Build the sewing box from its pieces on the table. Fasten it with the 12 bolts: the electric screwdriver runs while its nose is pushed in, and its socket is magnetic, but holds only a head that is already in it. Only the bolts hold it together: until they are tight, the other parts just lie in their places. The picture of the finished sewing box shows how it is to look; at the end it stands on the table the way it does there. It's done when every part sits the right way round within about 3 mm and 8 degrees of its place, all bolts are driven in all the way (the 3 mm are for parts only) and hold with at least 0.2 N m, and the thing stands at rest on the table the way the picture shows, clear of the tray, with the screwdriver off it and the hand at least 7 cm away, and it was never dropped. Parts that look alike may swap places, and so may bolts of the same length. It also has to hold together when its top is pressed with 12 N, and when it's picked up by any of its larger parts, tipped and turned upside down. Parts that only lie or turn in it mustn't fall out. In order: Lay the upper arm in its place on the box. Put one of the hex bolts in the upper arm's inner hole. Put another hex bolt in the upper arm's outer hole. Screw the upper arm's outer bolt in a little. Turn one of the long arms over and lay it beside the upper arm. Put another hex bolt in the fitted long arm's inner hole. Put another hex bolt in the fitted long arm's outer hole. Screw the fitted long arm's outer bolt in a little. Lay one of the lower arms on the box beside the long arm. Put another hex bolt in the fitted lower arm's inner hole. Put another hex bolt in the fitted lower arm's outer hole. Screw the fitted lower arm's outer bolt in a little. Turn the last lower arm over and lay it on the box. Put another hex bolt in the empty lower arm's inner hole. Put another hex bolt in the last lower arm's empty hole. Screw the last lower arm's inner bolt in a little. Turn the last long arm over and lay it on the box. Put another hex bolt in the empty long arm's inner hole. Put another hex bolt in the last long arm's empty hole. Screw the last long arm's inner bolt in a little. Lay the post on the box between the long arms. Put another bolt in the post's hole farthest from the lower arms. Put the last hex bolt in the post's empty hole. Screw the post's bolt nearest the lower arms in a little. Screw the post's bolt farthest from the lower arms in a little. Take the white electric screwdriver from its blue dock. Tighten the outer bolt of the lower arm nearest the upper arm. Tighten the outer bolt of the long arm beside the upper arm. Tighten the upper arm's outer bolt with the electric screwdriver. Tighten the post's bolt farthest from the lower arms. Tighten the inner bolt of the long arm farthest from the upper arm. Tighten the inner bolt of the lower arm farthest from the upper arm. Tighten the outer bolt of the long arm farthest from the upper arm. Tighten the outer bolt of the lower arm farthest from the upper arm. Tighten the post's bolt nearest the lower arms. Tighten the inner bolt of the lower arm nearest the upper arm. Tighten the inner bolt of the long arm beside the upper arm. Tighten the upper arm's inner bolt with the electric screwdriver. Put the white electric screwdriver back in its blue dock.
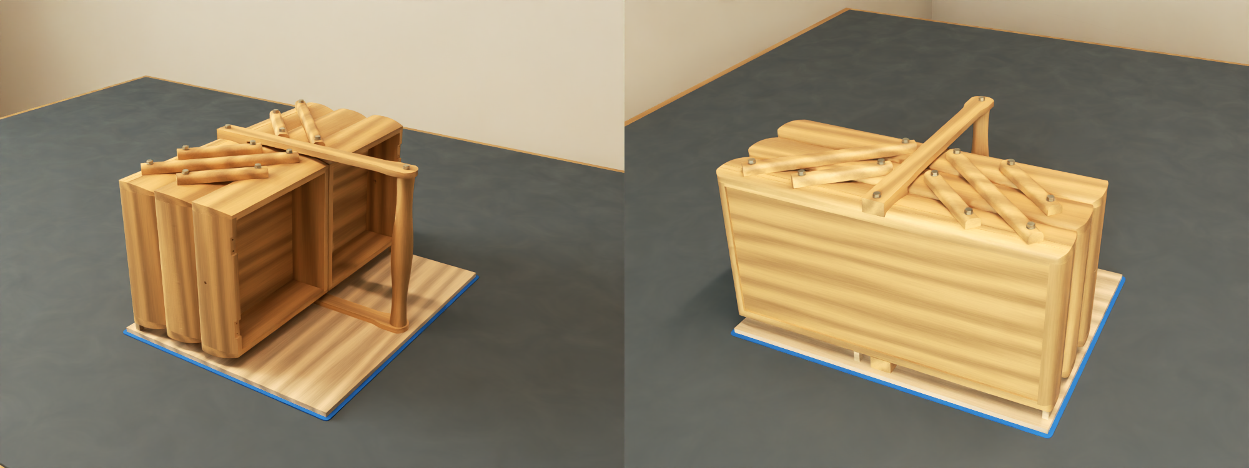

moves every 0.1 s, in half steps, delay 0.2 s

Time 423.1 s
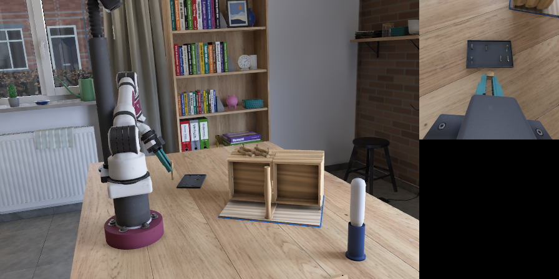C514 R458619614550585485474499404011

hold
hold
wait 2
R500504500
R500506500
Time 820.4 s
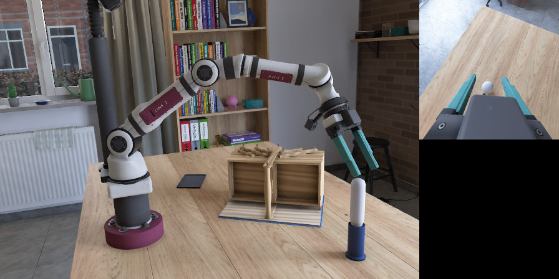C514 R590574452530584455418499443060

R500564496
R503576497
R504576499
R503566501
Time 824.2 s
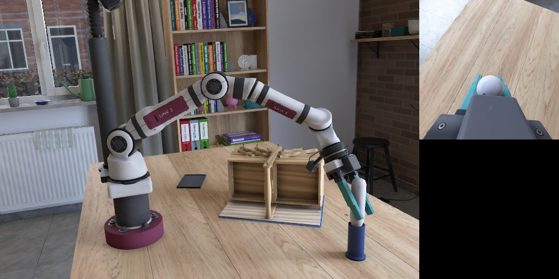C514 R591602452530584455418499443034

R497466499
R499450498
R501434497
R501418497
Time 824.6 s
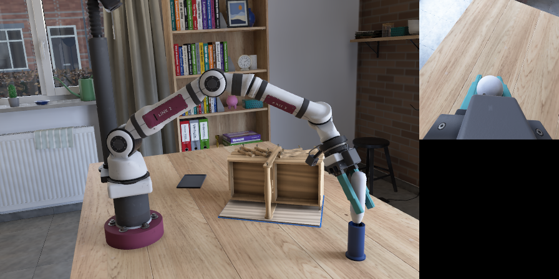C514 R590598451531584455418499443034

R500410500
R503416501
R503434503
R499440513499496498500
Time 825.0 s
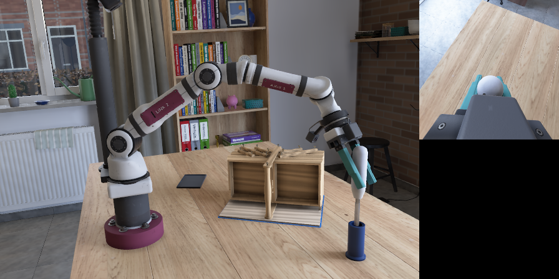C514 R591580451530584455418499443034

R491432531498492494500
R486432557500486494500
R483444577501482497500
R481456593501480502500
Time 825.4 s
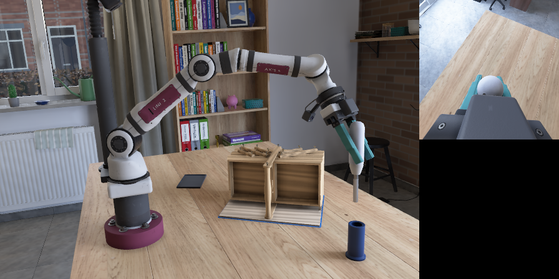C514 R590568455533583455420500440033

R478466603501478502500
R476472604501478502500
R474476603501478502500
R473478601501476502500
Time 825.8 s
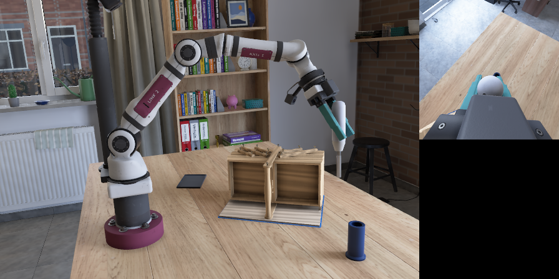C514 R586557476541582461431501428033

R474478598501476502500
R472480599501476504500
R468484600501474504500
R467488601501474502500
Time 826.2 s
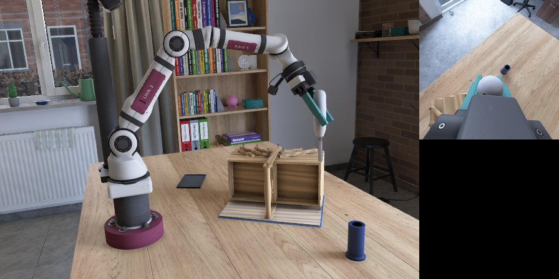C514 R581553494546582467442500418033

R465490602503474501500
R464492600503474501500
R464494596501474502500
R462496594501472502500
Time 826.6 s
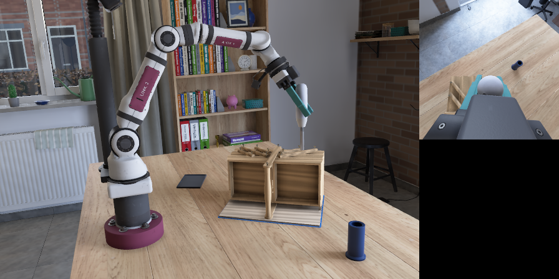C514 R573550518551583478460500408033

R459496593501472502500
R456498597501472502500
R453498600501472502500
R451500601501472502500
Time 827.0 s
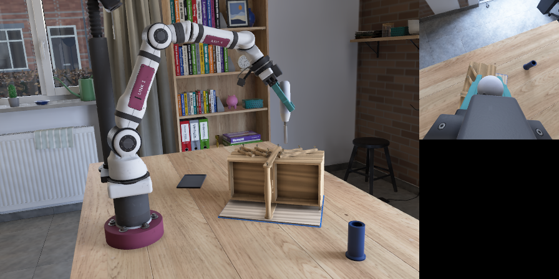C514 R565549538554583487479499402033

R455504599501472502500
R460506589501474502500
R462510573501478502500
R471512552501484502500
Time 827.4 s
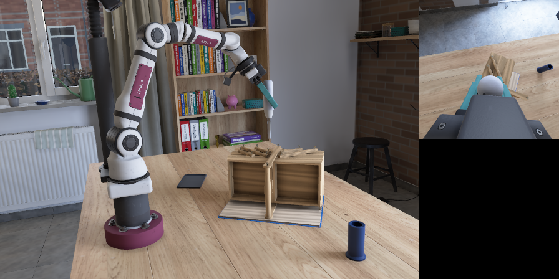C514 R555549558555583498498498400033

R481514533501490502500
R489512517501494502500
R496506506
hold
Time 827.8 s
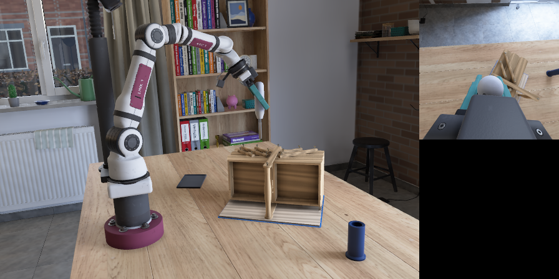C514 R550551568555584503508498400033

hold
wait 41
R492506501
R481518501
R481520501
